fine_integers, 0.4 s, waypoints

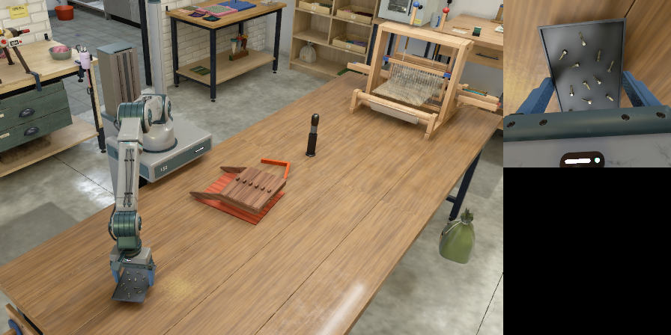R 509 -489 801, 1 0 -100, -83 -56 0, 96. Base. Camera 1355 -1029 1863, -51 66 -55, 77 63 4
50942,-48895,80086,-27703,14760,-78,9577,0,0,0

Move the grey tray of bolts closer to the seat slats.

45398,-44881,80350,-30329,8021,-30,8565,1,2,-1
